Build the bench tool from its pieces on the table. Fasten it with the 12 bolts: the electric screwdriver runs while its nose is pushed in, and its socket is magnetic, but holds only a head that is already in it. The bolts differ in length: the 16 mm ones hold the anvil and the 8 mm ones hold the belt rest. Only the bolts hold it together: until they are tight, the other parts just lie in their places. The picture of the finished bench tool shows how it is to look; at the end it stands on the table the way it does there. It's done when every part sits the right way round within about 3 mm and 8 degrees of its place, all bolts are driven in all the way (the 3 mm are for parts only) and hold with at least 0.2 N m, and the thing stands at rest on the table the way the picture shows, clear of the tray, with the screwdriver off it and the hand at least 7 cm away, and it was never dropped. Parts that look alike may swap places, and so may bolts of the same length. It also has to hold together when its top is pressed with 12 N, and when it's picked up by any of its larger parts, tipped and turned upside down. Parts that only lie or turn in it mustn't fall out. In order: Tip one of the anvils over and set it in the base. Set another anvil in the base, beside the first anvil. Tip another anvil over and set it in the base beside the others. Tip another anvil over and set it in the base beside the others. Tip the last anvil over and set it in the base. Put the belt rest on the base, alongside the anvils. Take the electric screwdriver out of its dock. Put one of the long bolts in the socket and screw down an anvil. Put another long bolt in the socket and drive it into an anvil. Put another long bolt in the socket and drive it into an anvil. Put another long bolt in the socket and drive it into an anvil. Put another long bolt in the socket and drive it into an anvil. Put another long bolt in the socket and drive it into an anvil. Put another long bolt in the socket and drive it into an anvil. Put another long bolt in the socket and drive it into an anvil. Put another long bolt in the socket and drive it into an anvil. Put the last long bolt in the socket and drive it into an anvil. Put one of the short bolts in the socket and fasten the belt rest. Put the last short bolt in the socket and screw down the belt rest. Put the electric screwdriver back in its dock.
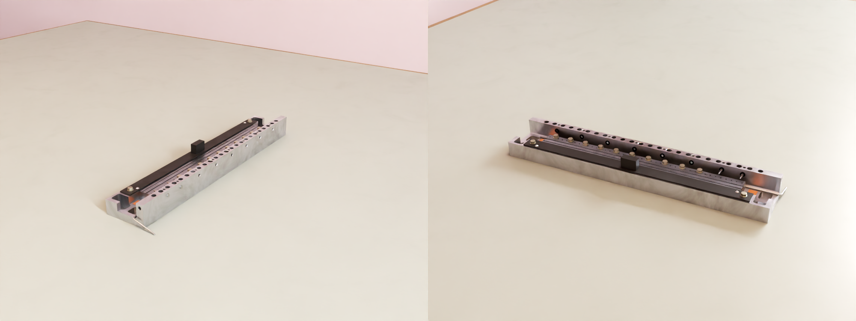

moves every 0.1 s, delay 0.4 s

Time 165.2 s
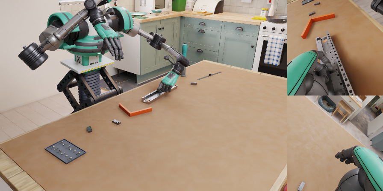C524 R463575538500600500575500433096t515488623i521606624m504606625r487607622l472604602e379577532 L528656623477595521559496581029t516484607i516423607m506457573r490458563l478460557e524598706

Lr500501501
Lr500501501
Ll501501501
hold
hold
hold
hold
hold
hold
hold
hold
hold
hold
hold
hold
hold
Lt500501500
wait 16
Lt499500500
hold
hold
L500499501t500497499i500502500
L500493500498500498500t500497500i500503500l500500499
L499488500496500496500t501492499i501508498m500500497r500499498l500500498
L499491500493500493500t502484496i503516494r500500497l500500497
L500497501490500490500t502483495i503516494m500500497r500500497l501500497
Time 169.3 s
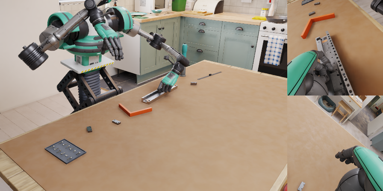C524 R463575538500600500575500433096t515488623i521606624m504606625r487607622l472604602e379577532 L528656623477595521559496581028t516483607i516423608m506456574r490460566l479461560e524598706

L500500501489501488500t502482493i503516493m500500497r500500497
L500500501490501489500t502487495i502511497m500500497r500500497l501499497
L499503501493500492500t502489497i501509499m500500497r500500497
L499505501495500495500t502489496i501510498m500500497r500500497l500500498
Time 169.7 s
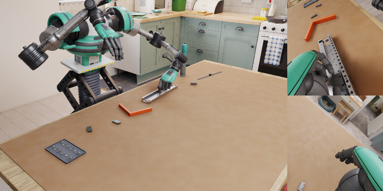C524 R463575538500600500575500433096t515488623i521606624m504606625r487607622l472604602e379577532 L529653623487599512558498581005t517468603i519439602m506456571r490460563l479461557e523596712

Lt502486493i502513495m500500497r500499497l500500498
Lt503485490i503515492m500500497
Lt502485491i503515492m500500497r500499498l500499498
Lt499505502i499496503m500500509r500501508l500500507
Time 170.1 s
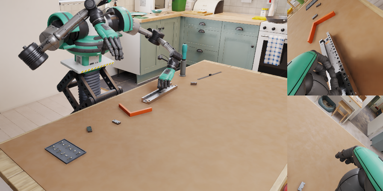C524 R463575538500600500575500433096t515488623i521606624m504606625r487607622l472604602e379577532 L529654623501600500559500581000t518458603i520447604m506456567r490460559l479461554e521593718

Lt499505502
hold
Lt500502501l500500502
hold
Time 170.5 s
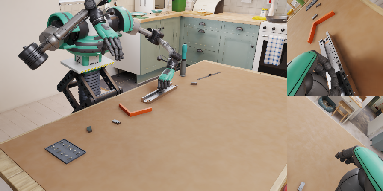C524 R463575538500600500575500433096t515488623i521606624m504606625r487607622l472604602e379577532 L529654623500600500559500581000t518458604i519448606m507457566r491460559l479460554e521593719

hold
L500500500
L500501500
L500502500
L500502500
L501503500
L500503500
